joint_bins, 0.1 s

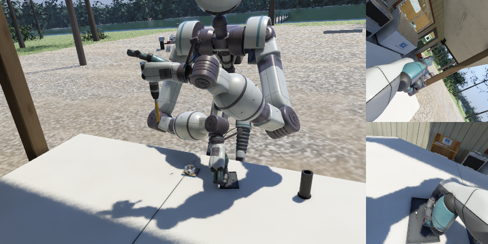R joints 55 15 -64 108 5 -83 72, 594 164 -1, -1 21 -98, 100 0 -1, 0, tips 25 49 131, 28 68 133, 9 54 87. L joints 71 20 -29 101 103 -60 55, 666 -110 510, -58 -82 1, -81 58 8, 0, tips 84 -118 98, 32 -44 78, 7 -44 75. Torso joints 470. Base. Camera 1448 436 675, -81 -43 -39, -43 90 -8

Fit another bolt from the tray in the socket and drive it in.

128 128 128 128 128 128 128 0 128 129 128 128 128 128 128 128 127 128 128 128 128 128 128 128 0 128 128 128 128 128 128 128 128 128 128 128 128 128
